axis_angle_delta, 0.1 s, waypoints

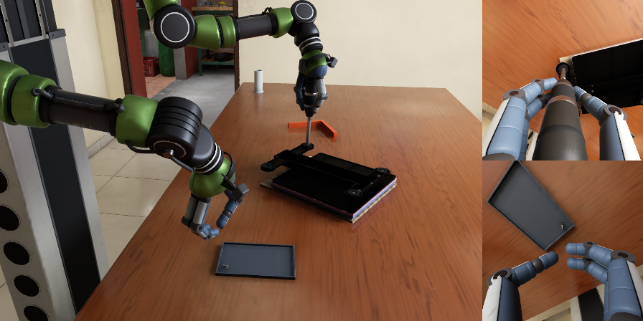R 340 -128 74, 0 0 -100, -53 -85 0, 10, tips 0 -14 129, 12 13 130, -12 13 131. L 490 365 170, -2 0 -100, 64 -77 -1, 19, tips 0 20 145, 12 -16 146, -12 -14 145. Base. Camera 512 -728 511, -18 89 -42, 98 19 -2

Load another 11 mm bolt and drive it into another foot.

right position: 0.0 0.0 0.0; gripper: 0.9; thumb: 0.0 0.0 0.0; index: 0.0 0.0 0.0; middle: 0.0 0.0 0.0
left position: -0.1 0.4 0.0; rotation: 0.55 0.82 0.18 0.2; gripper: 0.4; thumb: 0.0 -3.1 -1.5; index: 0.0 2.8 -1.4; middle: 0.0 2.0 -0.9
base: 0.0 0.0 0.0
